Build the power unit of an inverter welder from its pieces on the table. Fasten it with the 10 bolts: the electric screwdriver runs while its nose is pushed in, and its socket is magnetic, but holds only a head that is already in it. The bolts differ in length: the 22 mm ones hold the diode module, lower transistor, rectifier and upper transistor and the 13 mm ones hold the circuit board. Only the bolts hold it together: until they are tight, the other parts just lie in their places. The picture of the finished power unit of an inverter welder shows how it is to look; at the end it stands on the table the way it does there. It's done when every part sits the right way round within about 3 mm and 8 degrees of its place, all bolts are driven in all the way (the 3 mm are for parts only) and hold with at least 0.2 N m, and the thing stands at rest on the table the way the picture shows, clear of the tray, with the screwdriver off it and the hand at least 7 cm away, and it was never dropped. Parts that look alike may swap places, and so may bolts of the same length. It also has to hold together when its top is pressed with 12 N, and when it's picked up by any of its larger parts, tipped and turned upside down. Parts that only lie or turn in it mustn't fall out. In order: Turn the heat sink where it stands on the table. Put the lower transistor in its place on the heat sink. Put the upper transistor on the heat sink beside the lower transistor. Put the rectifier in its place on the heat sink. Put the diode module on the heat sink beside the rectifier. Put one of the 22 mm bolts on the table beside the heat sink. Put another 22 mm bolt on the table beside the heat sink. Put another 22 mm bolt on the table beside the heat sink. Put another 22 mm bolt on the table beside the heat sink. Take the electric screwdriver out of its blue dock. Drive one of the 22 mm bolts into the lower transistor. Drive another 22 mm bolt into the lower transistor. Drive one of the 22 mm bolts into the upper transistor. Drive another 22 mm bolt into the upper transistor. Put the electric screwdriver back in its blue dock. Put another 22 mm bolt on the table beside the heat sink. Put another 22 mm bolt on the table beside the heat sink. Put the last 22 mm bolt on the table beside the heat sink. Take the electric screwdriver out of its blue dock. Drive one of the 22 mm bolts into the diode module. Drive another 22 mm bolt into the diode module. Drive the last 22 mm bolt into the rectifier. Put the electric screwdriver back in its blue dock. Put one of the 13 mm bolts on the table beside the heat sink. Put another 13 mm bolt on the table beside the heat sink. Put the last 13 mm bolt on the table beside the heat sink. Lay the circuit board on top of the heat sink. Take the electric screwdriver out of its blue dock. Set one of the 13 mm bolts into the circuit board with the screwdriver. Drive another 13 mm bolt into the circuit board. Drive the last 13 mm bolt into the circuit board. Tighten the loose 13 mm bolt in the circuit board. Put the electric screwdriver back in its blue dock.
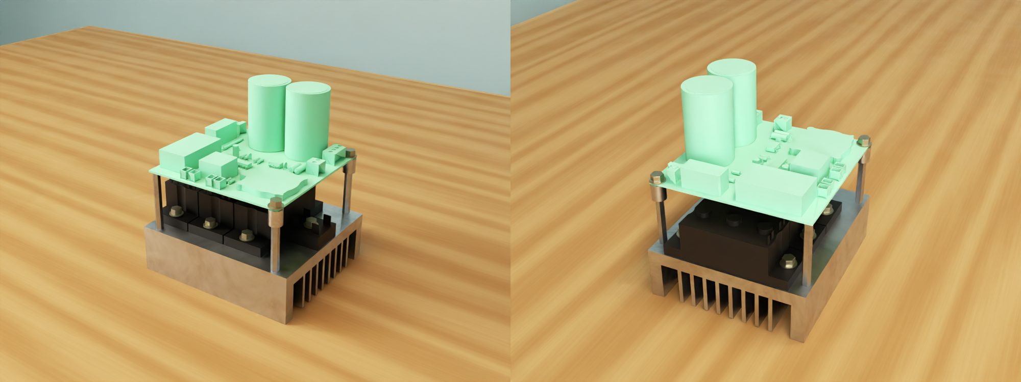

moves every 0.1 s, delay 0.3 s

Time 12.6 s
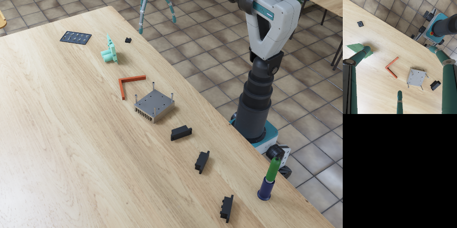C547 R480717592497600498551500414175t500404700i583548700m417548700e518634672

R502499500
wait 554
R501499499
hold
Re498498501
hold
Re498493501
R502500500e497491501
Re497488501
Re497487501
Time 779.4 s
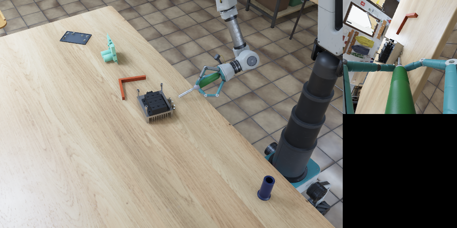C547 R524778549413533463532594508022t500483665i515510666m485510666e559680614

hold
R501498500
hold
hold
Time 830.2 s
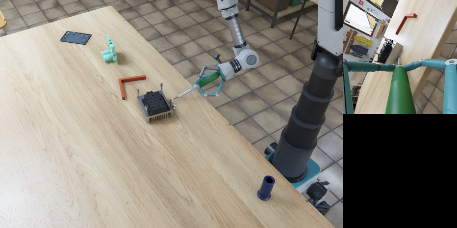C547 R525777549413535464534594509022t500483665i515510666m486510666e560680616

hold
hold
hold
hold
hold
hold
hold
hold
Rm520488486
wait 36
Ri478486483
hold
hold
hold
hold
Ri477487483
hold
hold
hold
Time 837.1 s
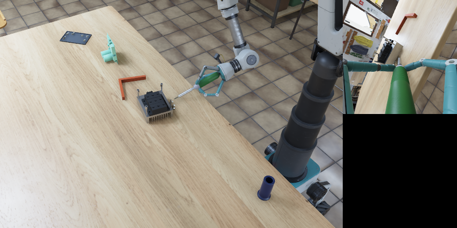C547 R525777549413535464534594509022t500483665i515510666m485509665e560680616

R505499491
R504498493
R504498495
hold
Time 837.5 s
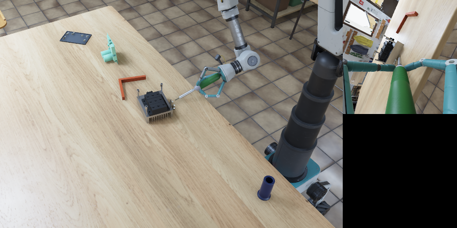C547 R526778547413535464534594509022t500483665i515510666m485509665e560681615

hold
hold
hold
hold
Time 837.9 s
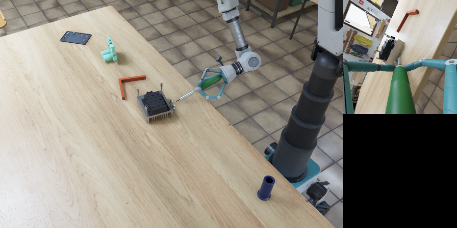C547 R526778545413535464534594509022t500483665i515510666m485509665e561682614

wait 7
Ri478486483
hold
hold
hold
hold
hold
Ri477486483
hold
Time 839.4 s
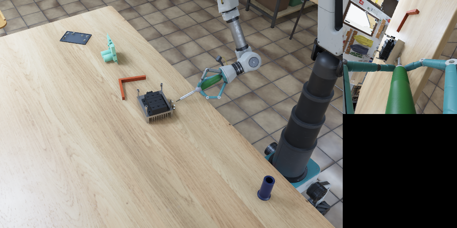C547 R527778545413535464534594509022t500483665i515510666m485509665e561682614

hold
hold
hold
hold
hold
hold
hold
hold
hold
hold
hold
hold
hold
hold
hold
hold
hold
hold
hold
hold
hold
hold
hold
hold
hold
hold
hold
hold
Rt500514492
hold
hold
hold
hold
Rt500515492
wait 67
Rt500514492
hold
hold
Ri477486482
hold
hold
hold
hold
hold
hold
hold
hold
hold
hold
hold
hold
hold
hold
hold
hold
hold
hold
hold
hold
hold
hold
hold
hold
hold
hold
hold
hold
hold
hold
hold
hold
hold
hold
hold
hold
hold
hold
hold
hold
hold
hold
hold
hold
hold
hold
hold
hold
hold
hold
hold
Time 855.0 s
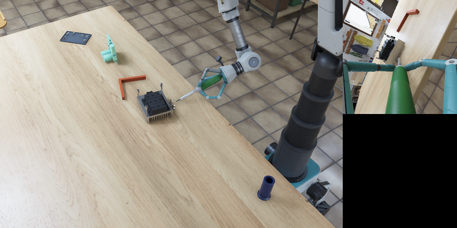C547 R527778545413535464534594509022t500483665i515509666m485509665e561682614

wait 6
R501498500
R500494499500500498500
R499488499500500495500
R496479498501501490500
R493470497502503485500
R488459495502504478500
R483451492502506472500
R480447490502508469500
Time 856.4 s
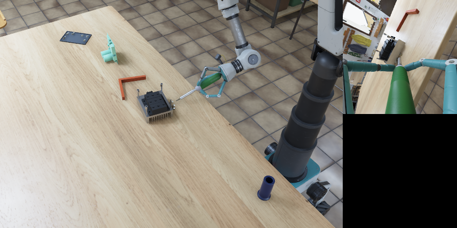C547 R526775545415539464538592509022t500483665i515509666m485509665e560678616

R479448488501509468500m519488487
R479451487501509469500
R479456486502509472500
R479460485503509474500t500515492
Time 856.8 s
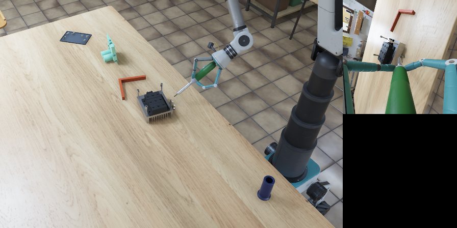C547 R520764544427563472563577508022t500483665i515509666m485509665e560657627

R475466482504509475500
R470470478504509475500
R465477472505509477500e467505469
R460482466505508479500
